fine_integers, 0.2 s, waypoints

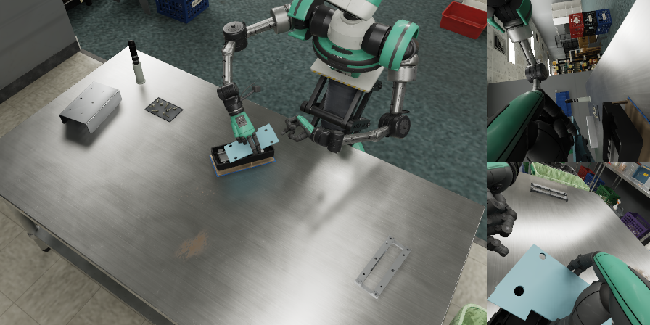R 596 -118 130, -18 15 -97, 62 79 0, 81, tips 15 1 125, 24 97 125, 6 97 125, -10 43 56, -22 42 51. L 506 -36 149, 44 -77 -46, 77 59 -25, 0, tips 21 -44 81, 17 -47 124, 7 -43 74, -10 -41 66, -22 -39 59. Base. Camera 1531 462 1349, -53 -35 -77, -55 84 -1
59578,-11843,13002,-9497,-27604,-1185,8149,1450,62,12504,2366,9685,12547,560,9737,12534,-1041,4320,5605,-2199,4171,5112,50562,-3551,14867,8027,20009,-8066,0,2066,-4443,8077,1739,-4733,12407,660,-4344,7394,-992,-4055,6629,-2224,-3852,5916,0,0,0

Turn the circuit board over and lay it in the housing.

59521,-11607,13110,-9504,-27622,-1145,6669,1526,1564,12523,2276,8902,12688,523,9136,12537,-1063,4348,5593,-2159,4172,5110,50512,-3326,14920,8006,19979,-8097,0,2043,-4461,8060,1740,-4736,12407,661,-4346,7413,-992,-4054,6639,-2259,-3846,5906,32,-2916,3
